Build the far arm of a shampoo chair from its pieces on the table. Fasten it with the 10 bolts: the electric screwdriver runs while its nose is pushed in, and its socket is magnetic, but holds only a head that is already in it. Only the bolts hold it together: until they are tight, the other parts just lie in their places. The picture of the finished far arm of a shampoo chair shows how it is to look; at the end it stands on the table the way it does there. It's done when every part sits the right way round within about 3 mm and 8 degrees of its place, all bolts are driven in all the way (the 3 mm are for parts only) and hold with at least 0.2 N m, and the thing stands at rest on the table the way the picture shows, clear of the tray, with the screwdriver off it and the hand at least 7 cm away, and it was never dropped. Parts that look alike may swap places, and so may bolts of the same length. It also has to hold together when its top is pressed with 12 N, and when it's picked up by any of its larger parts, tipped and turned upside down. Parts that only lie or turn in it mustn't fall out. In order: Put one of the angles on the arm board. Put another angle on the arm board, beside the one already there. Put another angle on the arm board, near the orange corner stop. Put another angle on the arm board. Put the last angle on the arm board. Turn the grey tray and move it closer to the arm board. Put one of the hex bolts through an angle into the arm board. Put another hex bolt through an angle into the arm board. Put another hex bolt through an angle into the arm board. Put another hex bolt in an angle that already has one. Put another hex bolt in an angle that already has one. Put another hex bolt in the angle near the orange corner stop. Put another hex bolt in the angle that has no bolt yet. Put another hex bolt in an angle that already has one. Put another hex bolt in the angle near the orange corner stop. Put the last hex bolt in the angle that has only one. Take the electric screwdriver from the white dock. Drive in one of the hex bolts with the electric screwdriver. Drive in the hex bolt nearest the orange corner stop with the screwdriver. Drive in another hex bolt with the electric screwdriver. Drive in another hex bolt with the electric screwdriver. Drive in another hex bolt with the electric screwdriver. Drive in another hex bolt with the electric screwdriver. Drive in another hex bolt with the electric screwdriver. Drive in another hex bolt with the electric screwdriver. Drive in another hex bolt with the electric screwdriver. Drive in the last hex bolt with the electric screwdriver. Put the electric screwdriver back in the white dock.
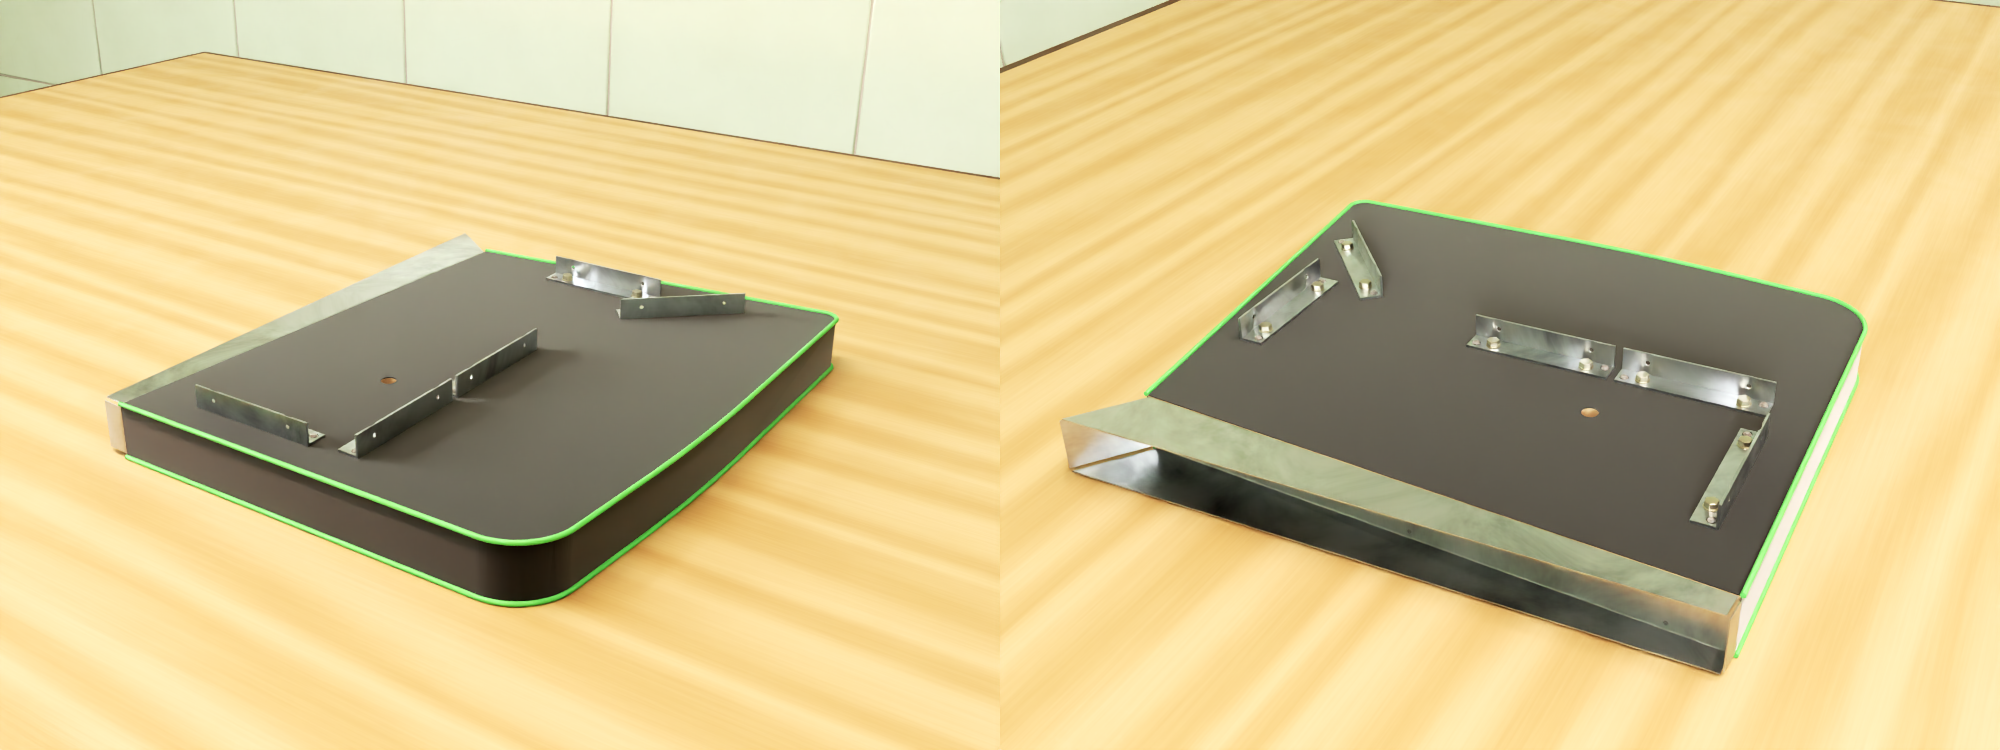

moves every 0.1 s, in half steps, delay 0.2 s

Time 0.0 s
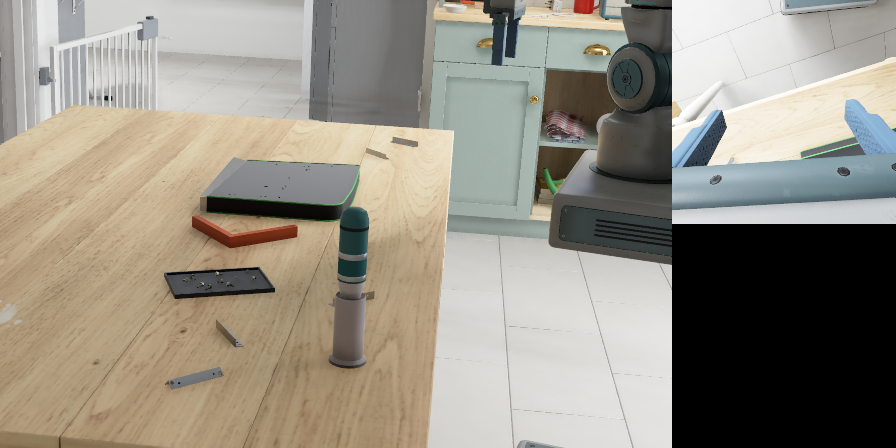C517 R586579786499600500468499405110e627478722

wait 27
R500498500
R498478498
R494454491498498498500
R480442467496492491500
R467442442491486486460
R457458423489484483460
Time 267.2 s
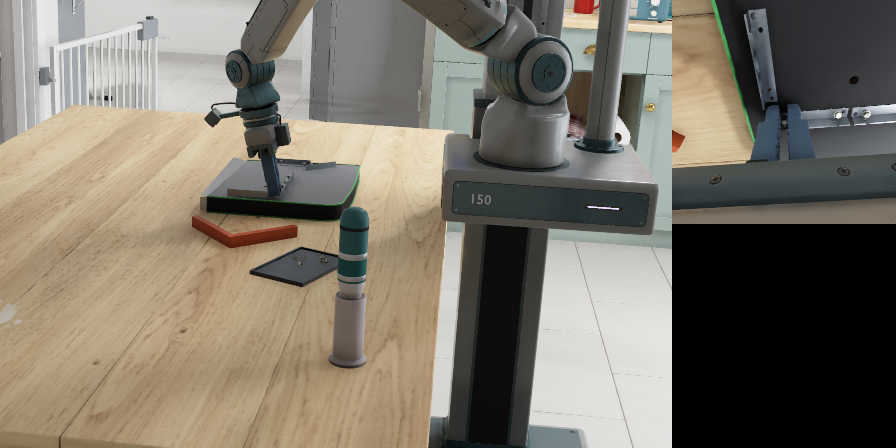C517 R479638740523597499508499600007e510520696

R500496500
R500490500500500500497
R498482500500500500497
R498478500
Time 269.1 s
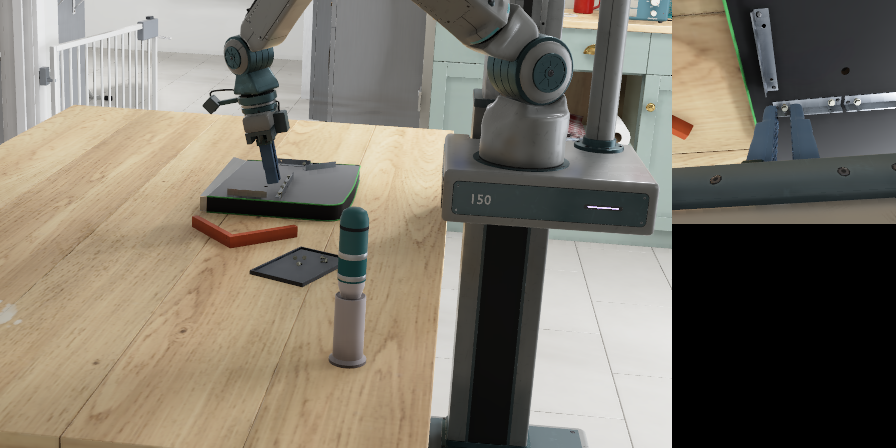C517 R478632740523597498509500600011e513517694

hold
hold
hold
hold
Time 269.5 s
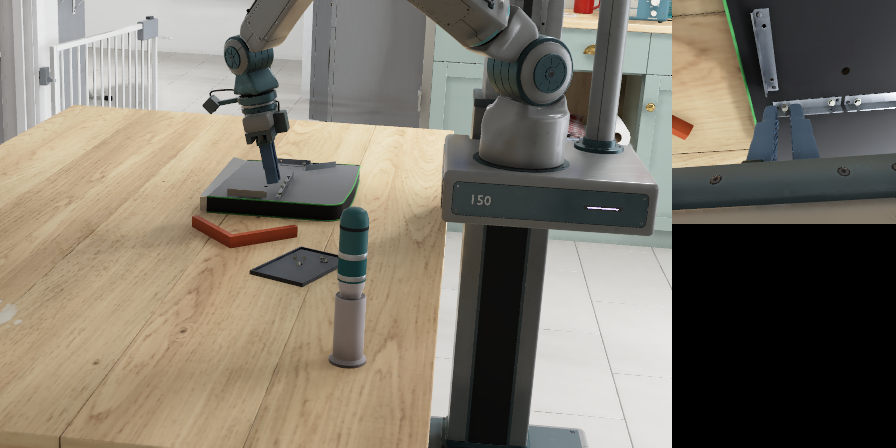C517 R478632740523597498509500600011e513518693

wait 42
R500496500500498500500
R500488498500492500500
R499482496500482500500
R499482494500472502500
R498486491499466504505
R498490489499464504500
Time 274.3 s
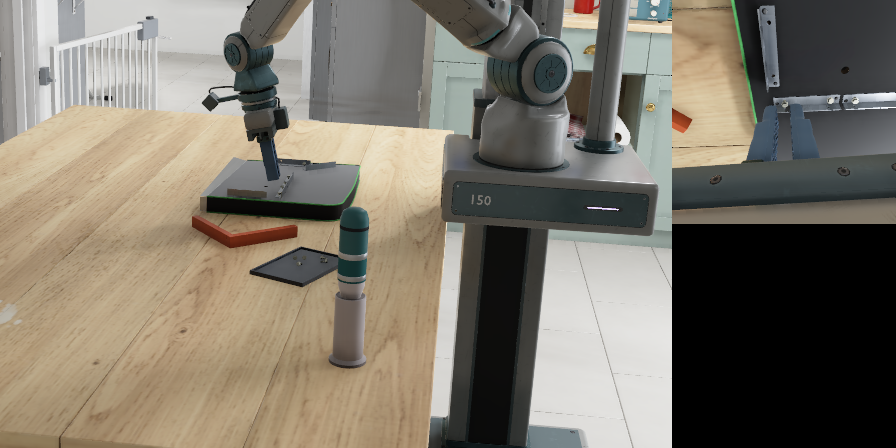C517 R478630739523597500502500600011e514517693

R498490489498462502500
R499490487496462501500
R497490485495462503500
R497492483493464503500
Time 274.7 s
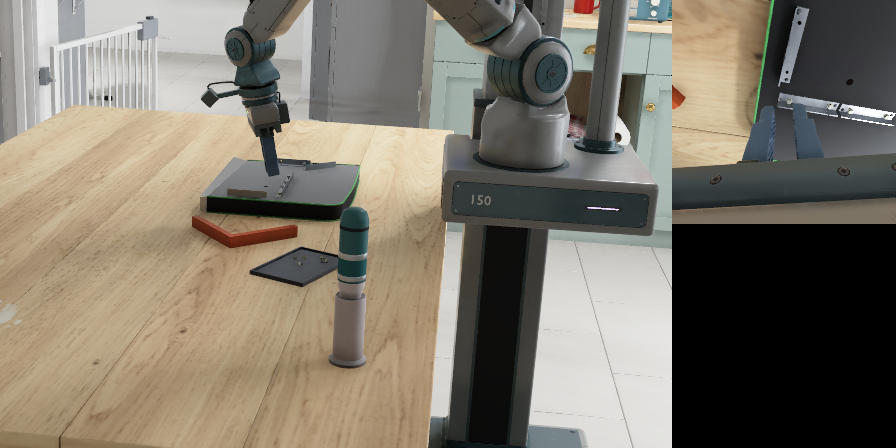C517 R477627737520598505475500597016e517513692

R497492485491464502500
R495492485491464502500
R497492483490464500500
R498492481488464499500
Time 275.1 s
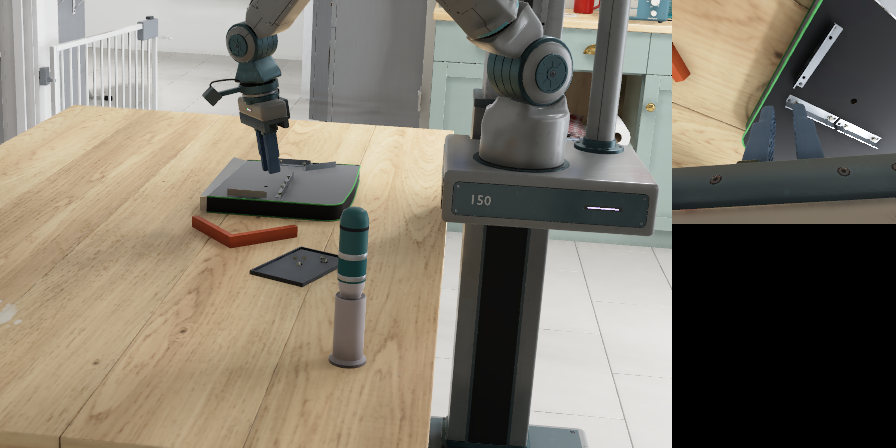C517 R477625733517598505450504586016e520509693

R497494483487466501500
R498492481485466501500
R498492479486466499500
R498494479484466499500
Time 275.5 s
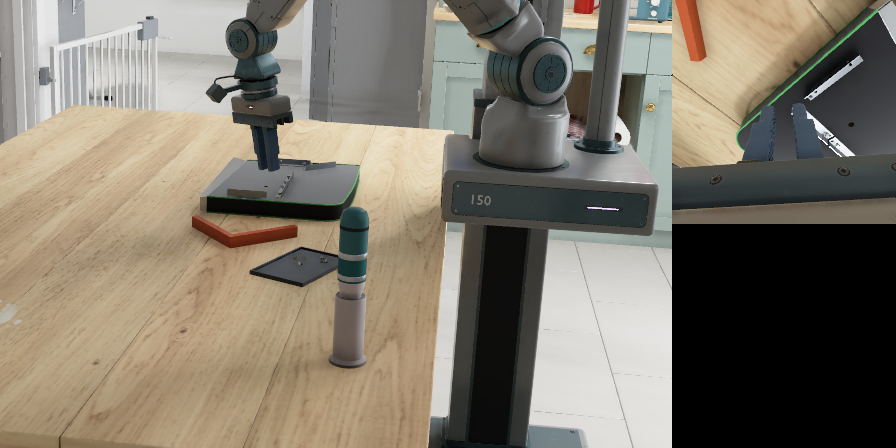C517 R476624730516599501428510569016e522506697

R497494477484466499500
R497494477482466498500
R497496477482466498500
R496496479482468498500
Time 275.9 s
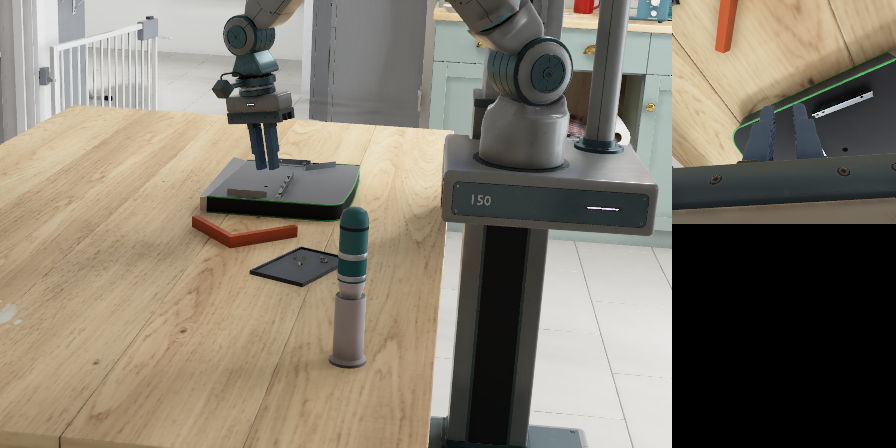C517 R476622725517598494413518547016e523504701

R496494479482468498500
R499496477480468496500
R499496475480468496500
R499496475478468495500
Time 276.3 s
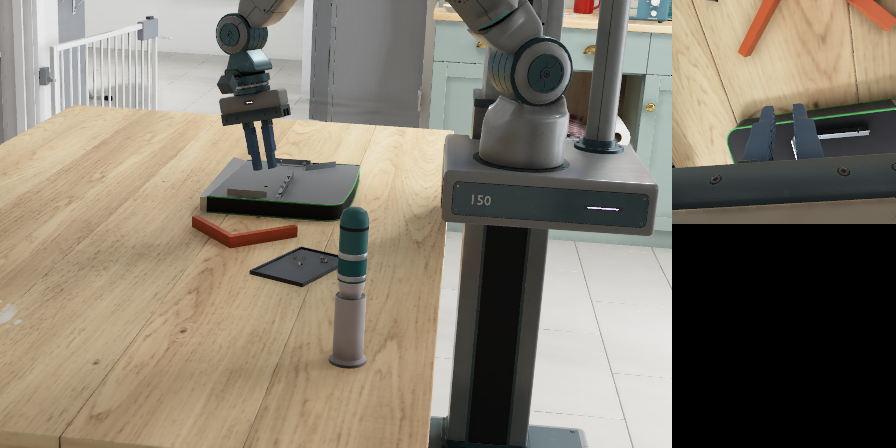C517 R476621720521597486405524521016e522504706

R499496475478470495500
R499498475478470495500
R499500475480468496500
R501500474481468494500
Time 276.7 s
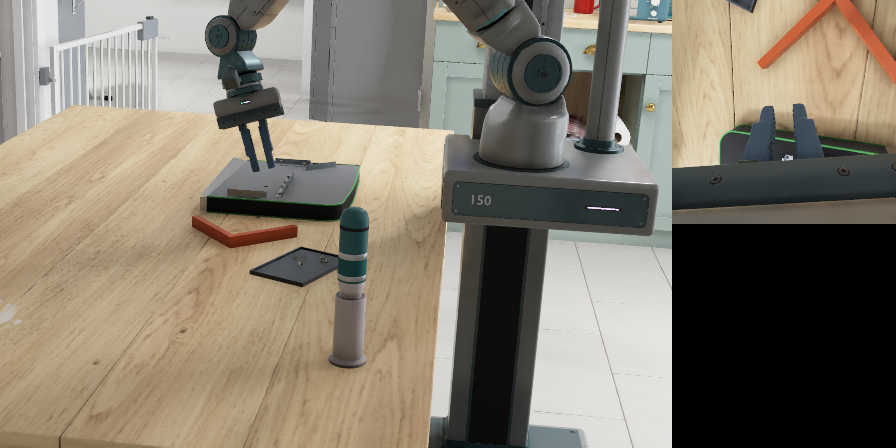C517 R476620715529593477404528494016e519506709

R499500473479470493500
R499502473479470493500
R501502476479470493500
R501500474479470493500
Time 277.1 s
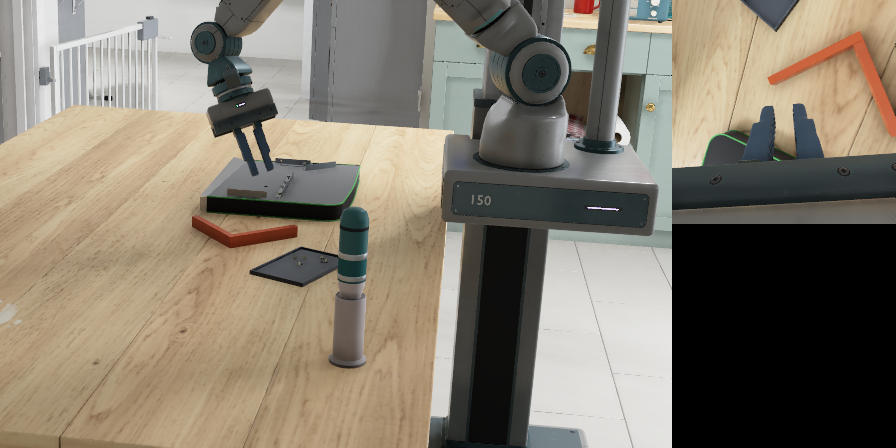C517 R476620710537588472409529471016e515510711

R501500474481468494500
R503500474481468494500
R506500473481470492500e480526508
R506502473481470492500
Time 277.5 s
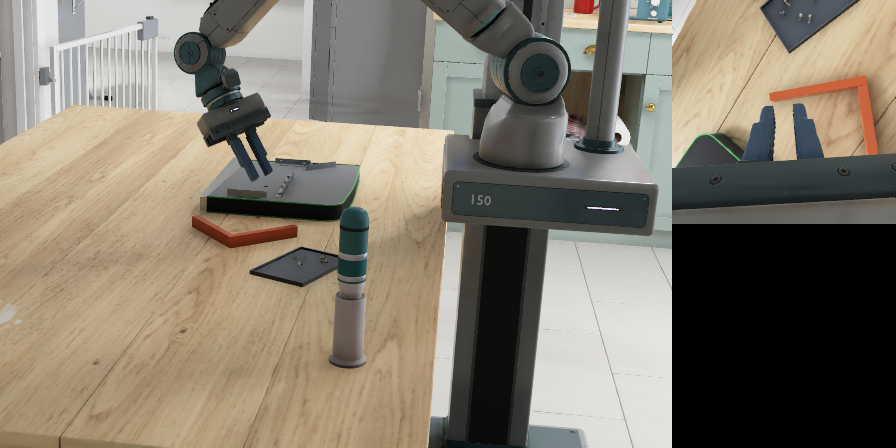C517 R476620705548582468420527447016e510515713

R506502473481468492500
R506502473481468492500
R506504473483468492500
R508504473485466493500
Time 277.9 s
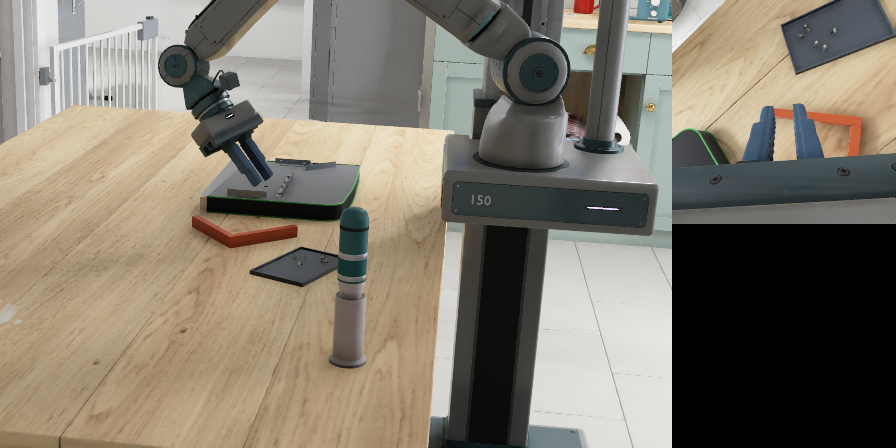C517 R477620698561573471439521424016e506521713

R509504469485466493500
R509504469486466491500
R510506471486466491500
R510508471487466493500
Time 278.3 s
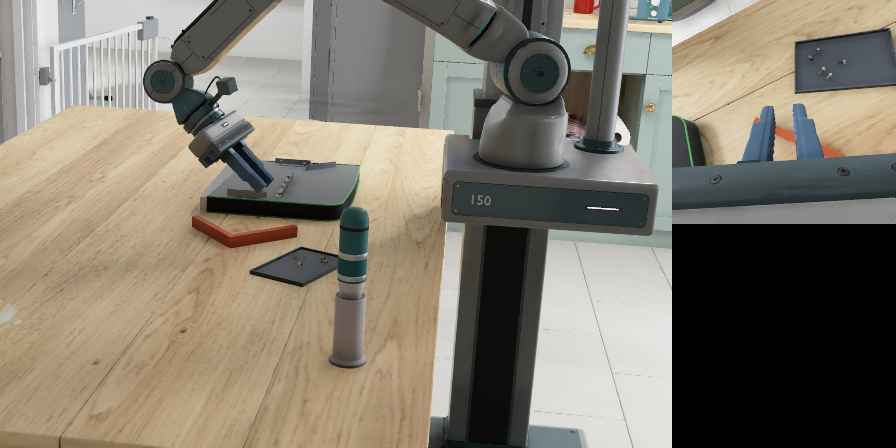C517 R478621693571567478458515410016e503527710

R512508470487466493500
R512508470489464492500
R511508470491464492500
R512510470491464494500
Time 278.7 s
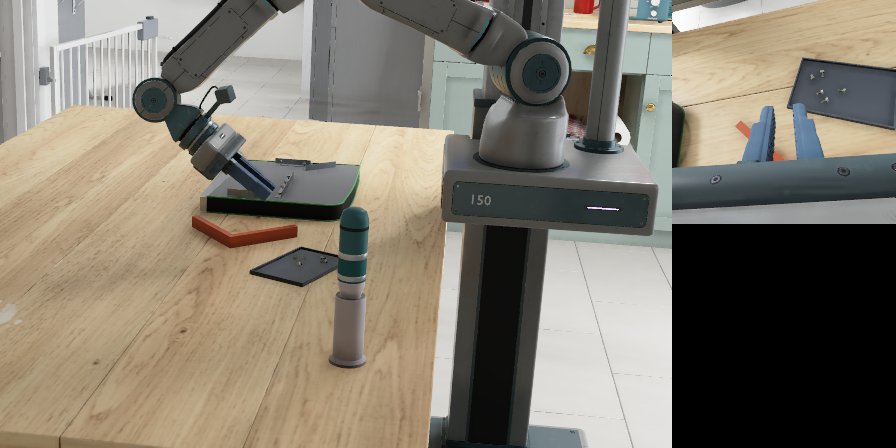C517 R481622686579560492486506401016e500533704

R516512471493464494500
R516512471495464495500
R514514470495464495500
R516514471497462495500
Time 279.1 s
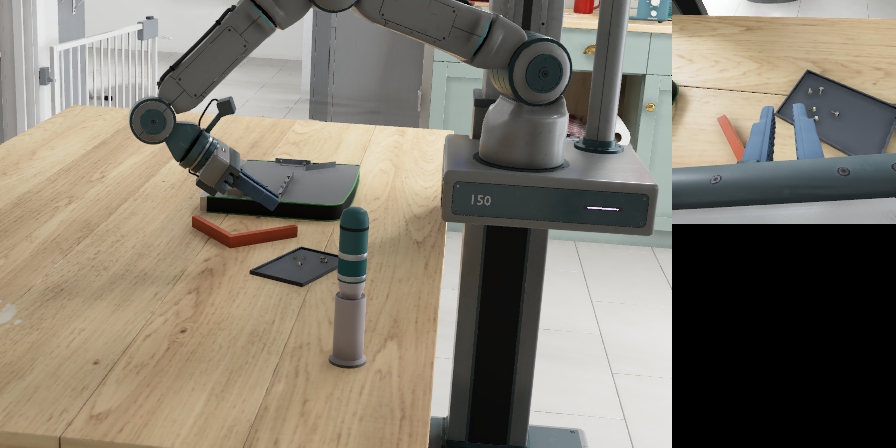C517 R483625680582556511513499401016e500539696

R516514471497462495500
R518516473499462496500
R518518475500462498500
R516516475502462498500
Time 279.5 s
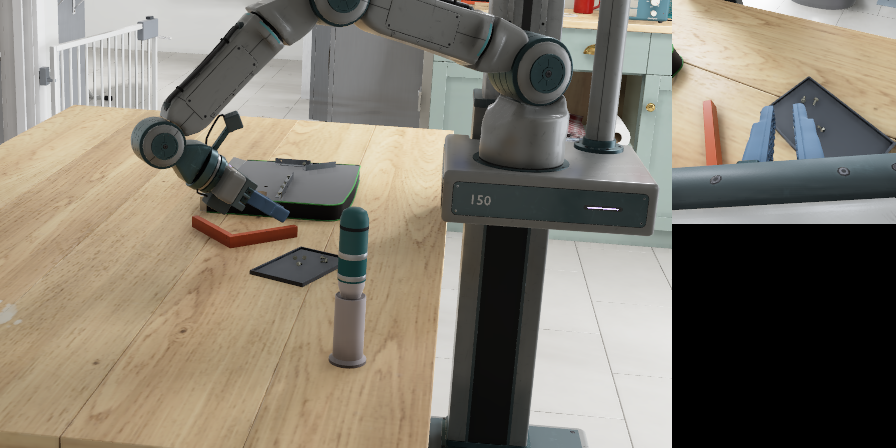C517 R487627673578554532540495409016e502543686

R516518475502464498500
R513520476504464499500
R512522480504462501500
R510526484506462501500
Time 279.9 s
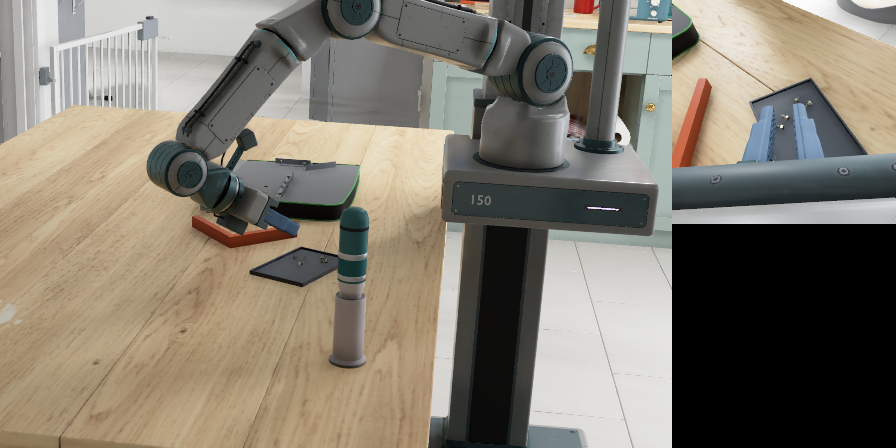C517 R490631668567552553564495423016e506546676

R509530488506468501500
R506528493504482501500
R502520498
R500510500500498500500
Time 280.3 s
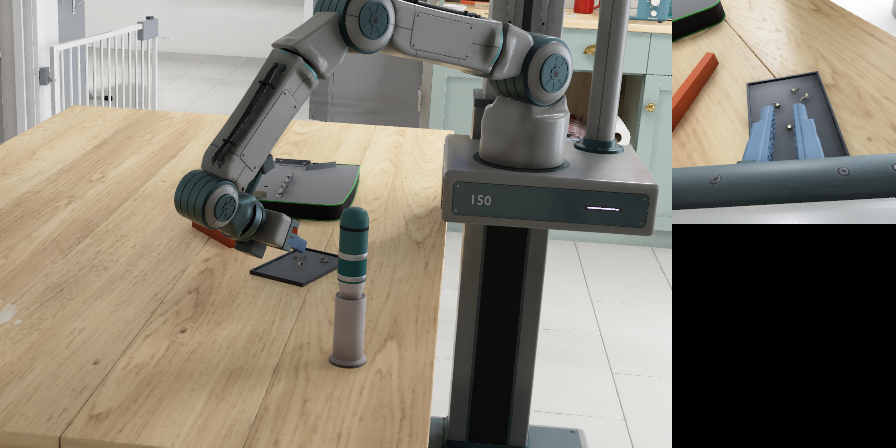C517 R492637664551549571582498443016e511550666

hold
hold
hold
hold
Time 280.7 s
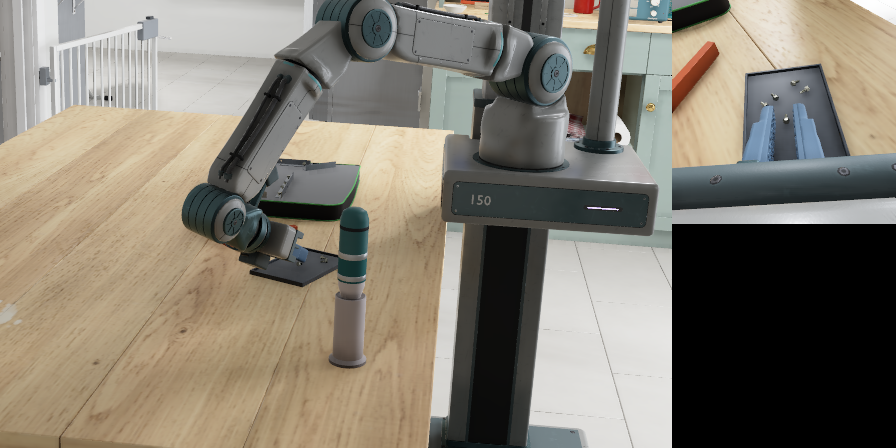C517 R493640664548549573584499445016e511552665

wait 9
R500500500500500500497
R502504500
R504508501502498502507
R505510503
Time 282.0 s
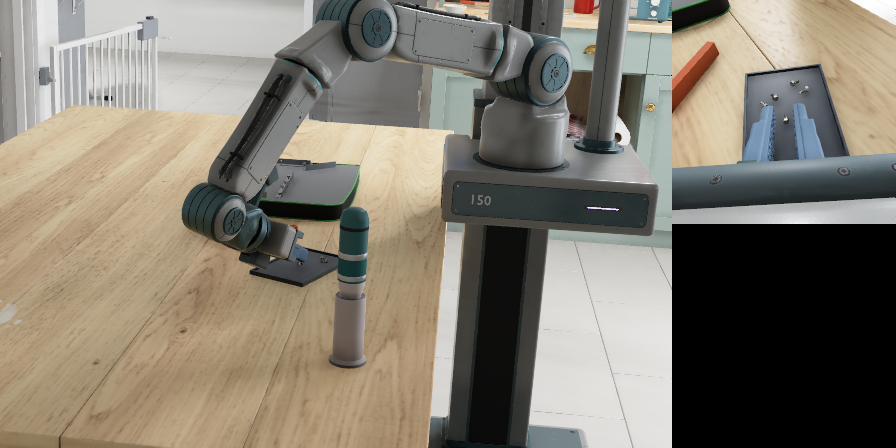C517 R493640664548549572584498445013e511552665

R505510505
R503508507
R501508504500498500500
R502506502
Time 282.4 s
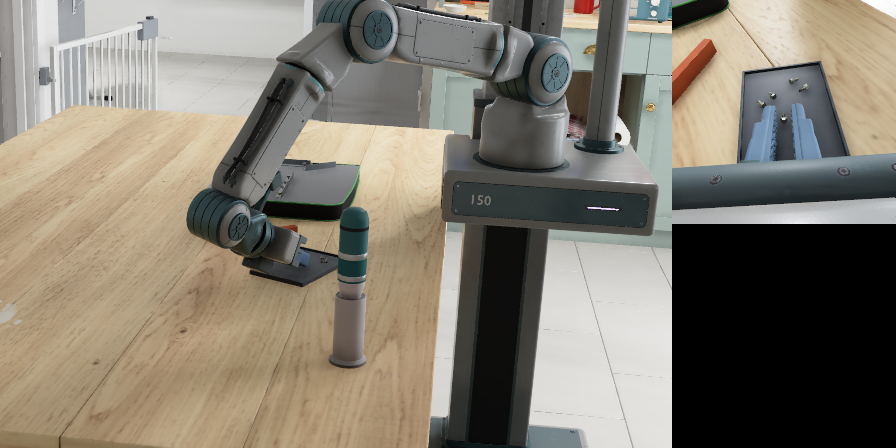C517 R494642665547549573584500446013e511553664

R502504500500500500487
hold
hold
hold
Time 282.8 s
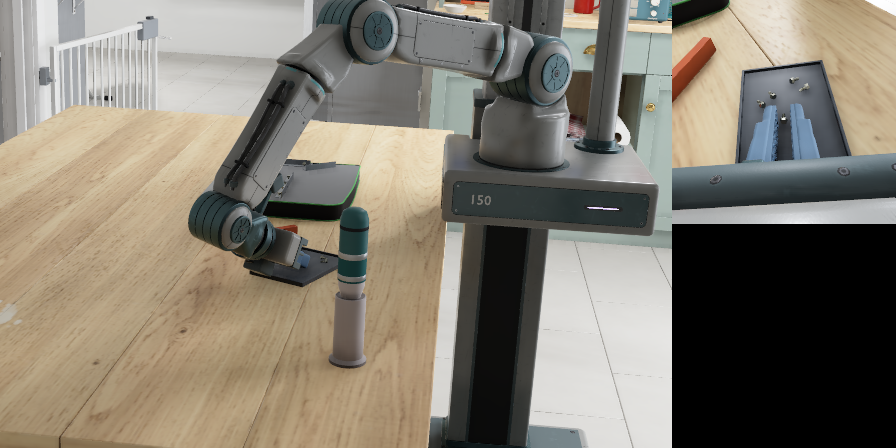C517 R494642665547549574585500447011e511553664

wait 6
Re517500479
hold
hold
hold
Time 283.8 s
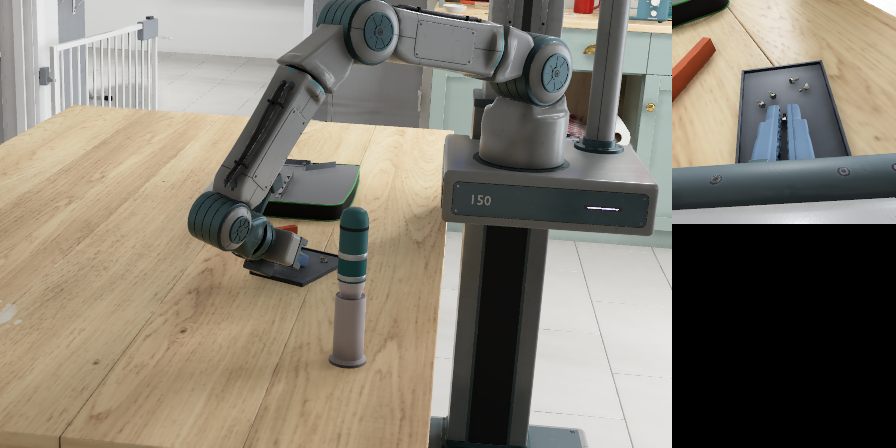C517 R494642665547549573584499446006e513553663

hold
hold
hold
hold
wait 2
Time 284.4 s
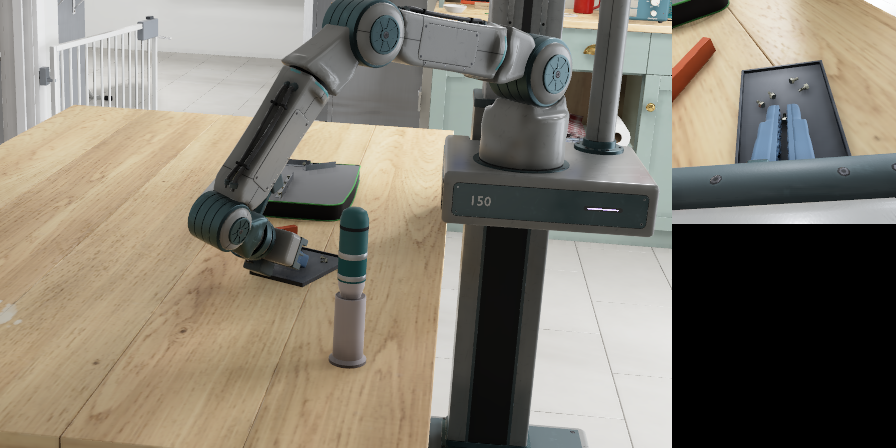C517 R494642665547549574584500446006e513553662

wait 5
R500496500
R500490500
R500480500
R500472502
R498466508494498501500
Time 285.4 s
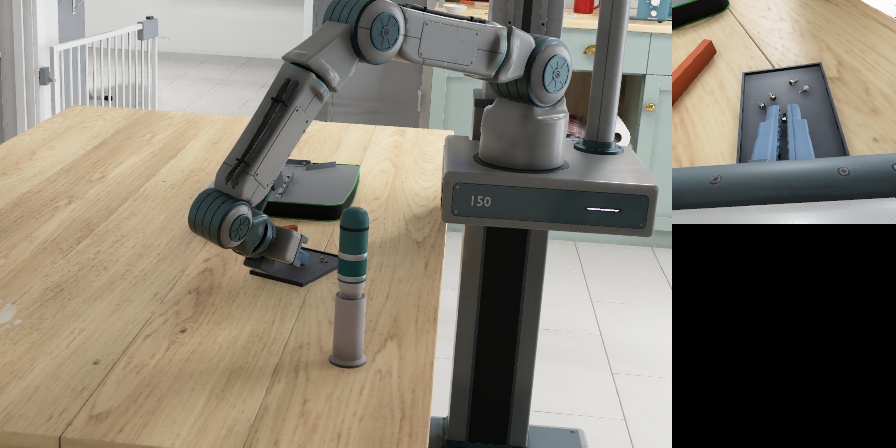C517 R494641665547549573584500446006e514552662

R494460517487498501500
R484458537478496506500
R474460556470494506500
R469466567466494507500
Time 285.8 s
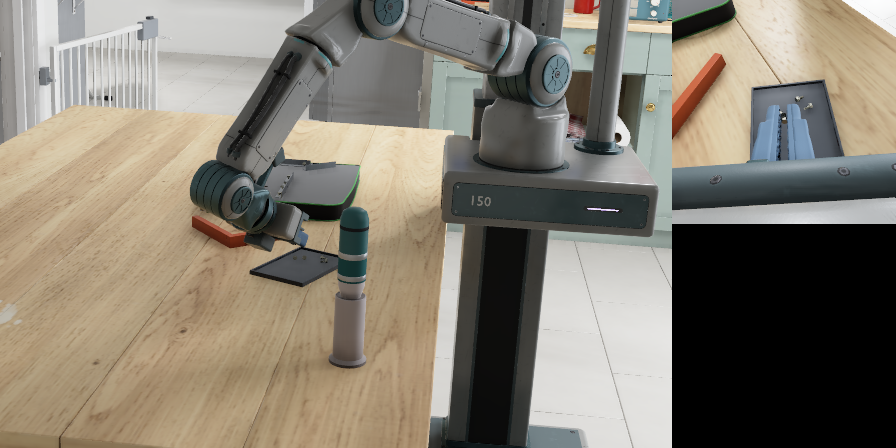C517 R493633668545554571585497448006e515543664

R468474573466494507500
R467478577465494509500
R467480579465494509500
R467484577467494509500
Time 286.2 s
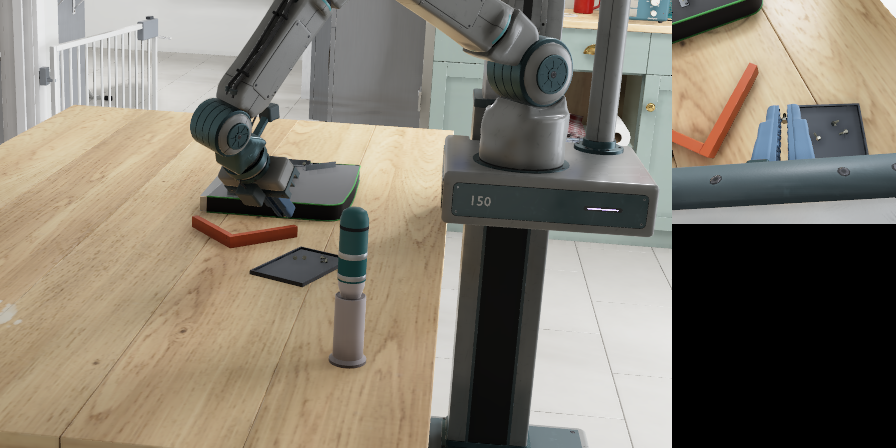C517 R487627681540570559587490452006e515524679

R467488577467494511500
R467492577467492511500
R467494579468492514500e508462588
R467498577468492514500
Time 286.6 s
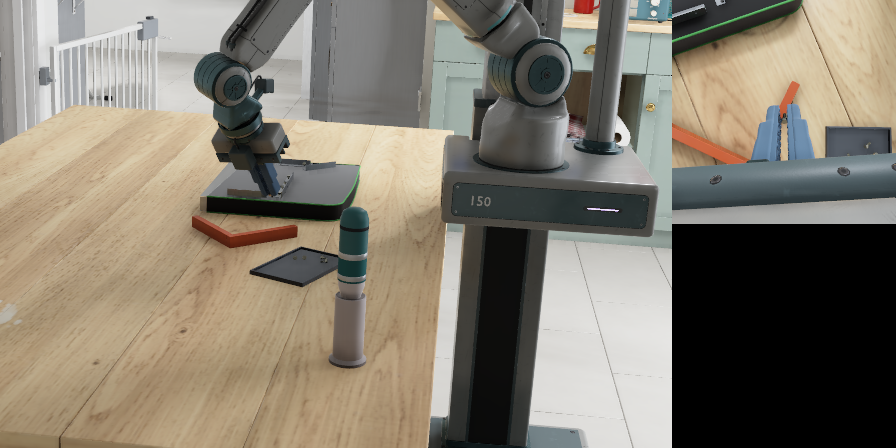C517 R480624700531587538591485461006e517511697

R467498577468492514500
R468502575468490514500
R468506573470490516500
R469508569470490516500
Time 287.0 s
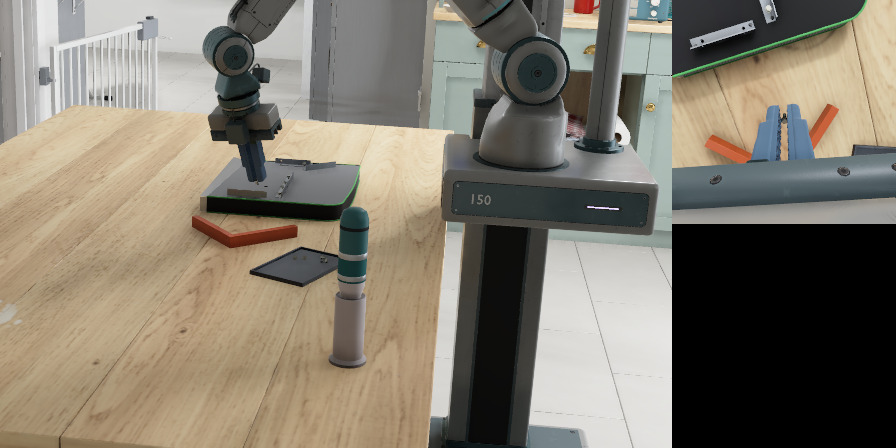C517 R473624717520596518594486470006e519504716

R470510565470488516500
R473514562470488516500
R474520556470488516500
R478526546472486517500
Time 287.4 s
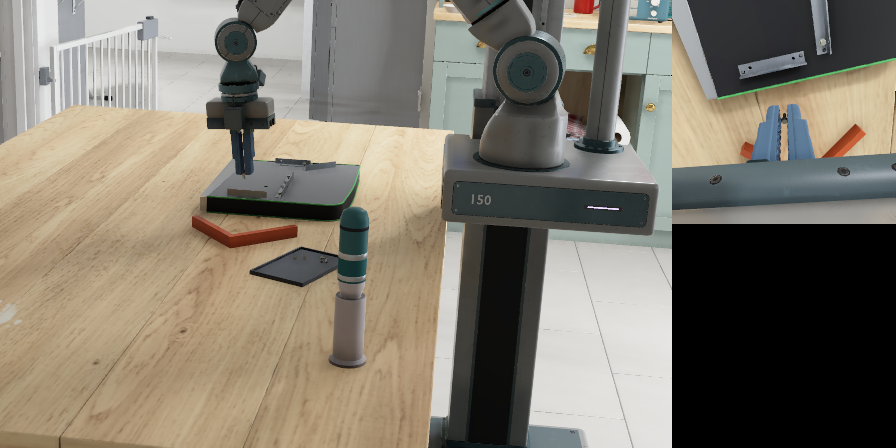C517 R467626730509600499597491480006e521504734

R484530537474488515500
R491528523484492509500
R498520510
R500510500
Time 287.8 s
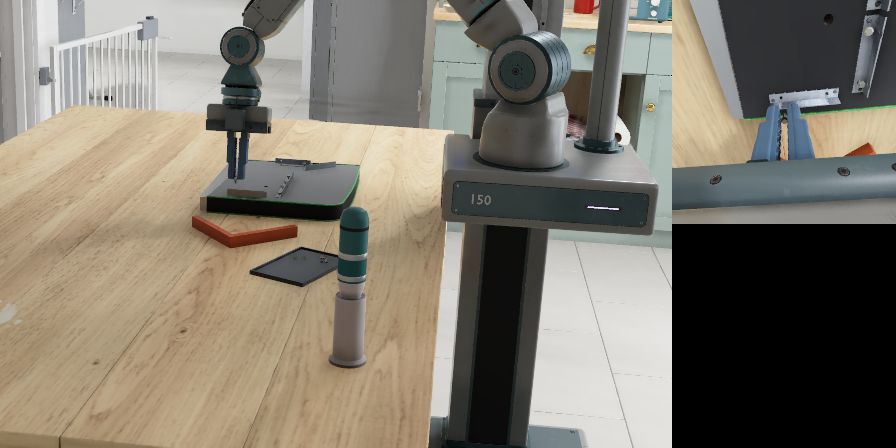C517 R462632741499597477600499491006e522510754

hold
hold
R500500498
hold
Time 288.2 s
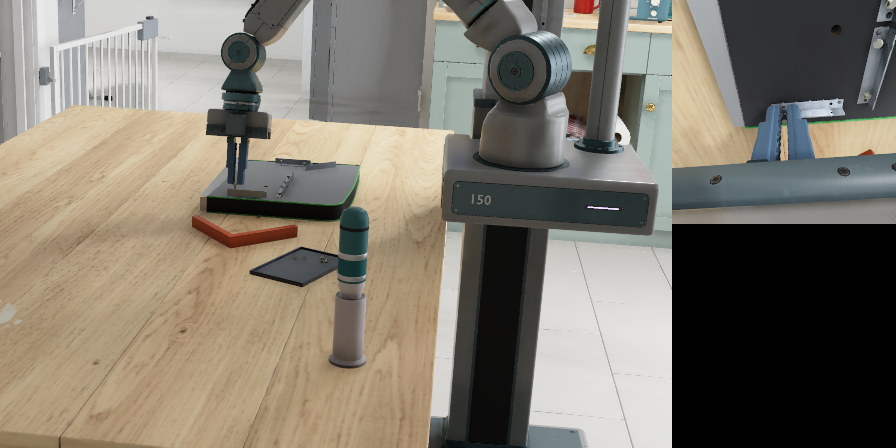C517 R462634742498597476600500492006e522512758

hold
hold
R500500500
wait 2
R500502500
R500506500498500498500
R498510502
R500510502
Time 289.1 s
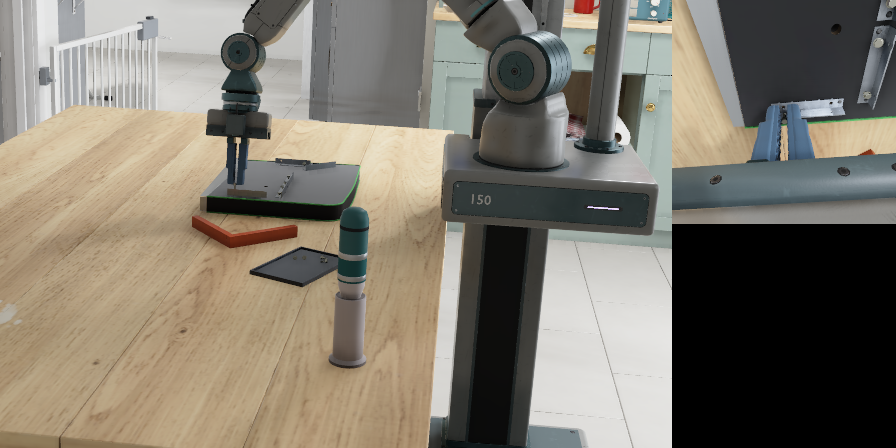C517 R462634742498597477600500492006e522512757

R500508500
R500506500
R500504500
R500504500
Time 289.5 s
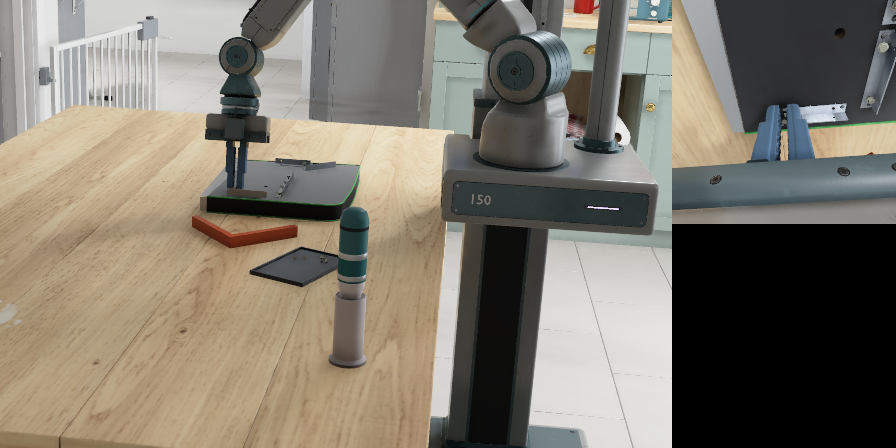C517 R462636742499597476600499492006e521514758

R500504500
hold
hold
hold
